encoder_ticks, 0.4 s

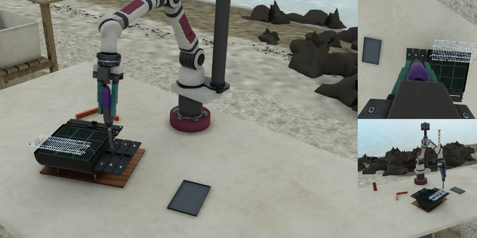R joints -4 25 80 -14 73 -43, 487 59 270, 22 11 -97, 42 -91 0, 29. Camera 1178 902 839, -68 -55 -49, -64 77 1
1999,2336,2953,1885,2875,1559,29

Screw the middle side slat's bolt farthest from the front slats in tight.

1982,2367,2911,1880,2878,1572,0
